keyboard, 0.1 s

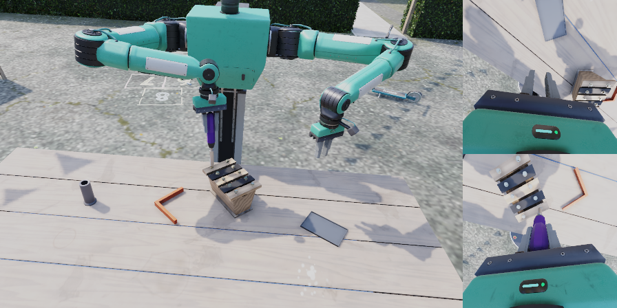R -52 608 988, 4 99 -12, -94 0 -35, 28. L 344 647 908, 0 100 1, -90 0 -44, 22. Base. Camera 1659, 2 59 81, 100 -4 0

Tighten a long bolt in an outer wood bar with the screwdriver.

R> x27
